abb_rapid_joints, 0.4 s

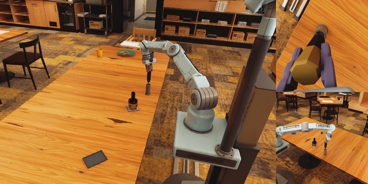R joints 66 70 46 44 -82 121 -33, 449 -503 225, -25 24 -94, 69 72 0, 30. Torso joints 576. Base. Camera 219 992 881, 17 -85 -49, -97 -22 4
MoveAbsJ [65.6,69.6,46.2,44.3,-82.2,121.4,-32.8], vmax, fine, tool0;
g_MoveTo 29.7;
Set_torso [576.0];
Set_base [0.0,0.0,0.0];

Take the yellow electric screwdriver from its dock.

MoveAbsJ [62.7,64.8,41.0,39.4,-82.7,131.1,-43.6], vmax, fine, tool0;
g_MoveTo 20.3;
